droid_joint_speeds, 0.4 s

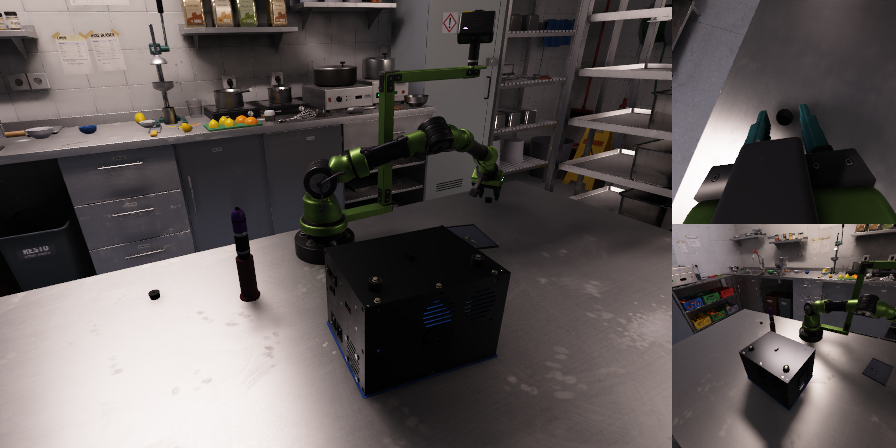R joints -62 68 49 67 -48 33 -24, -40 663 32, -31 54 -79, 87 50 0, 44. Camera 886 -369 524, -83 38 -42, 43 90 -3

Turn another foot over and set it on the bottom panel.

[0.02, 0.09, 0.07, -0.01, -0.18, -0.01, 0.09, 0.54]
